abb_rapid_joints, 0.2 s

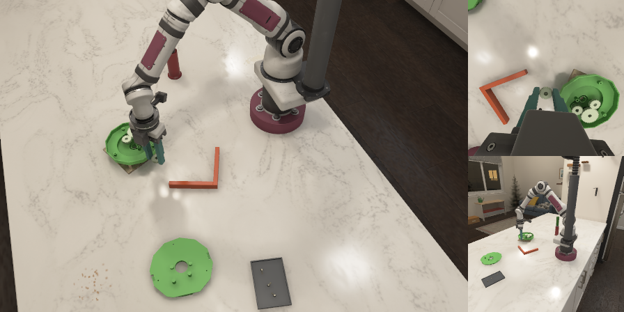R joints -10 38 102 -12 46 -42, 405 69 69, 0 0 -100, 64 -77 0, 27. Camera 464 763 943, -23 -56 -80, -92 39 -1
MoveAbsJ [-9.8,38.0,102.4,-12.2,46.0,-41.9], vmax, fine, tool0;
g_MoveTo 26.8;

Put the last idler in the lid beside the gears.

MoveAbsJ [-5.9,37.3,100.0,-13.2,49.5,-54.7], vmax, fine, tool0;
g_MoveTo 0.0;
